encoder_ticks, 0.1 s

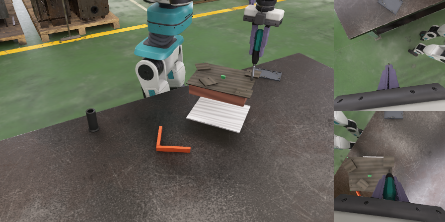R joints 106 45 -97 66 -81 98 -61, 559 -361 314, 0 1 -100, 99 -14 0, 27. L joints 68 73 -54 110 -91 107 -15, 399 390 262, 0 1 -100, -76 -65 0, 2. Torso joints 401. Base. Camera 673 -1458 802, -33 73 -59, 91 41 0
3255,2566,939,2799,1128,3161,1350,27,2820,2882,1436,3299,1009,3260,1877,2,401,0,0,2048

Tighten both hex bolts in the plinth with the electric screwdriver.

3253,2563,937,2802,1122,3159,1354,0,2820,2882,1435,3299,1008,3259,1877,0,401,0,0,2048
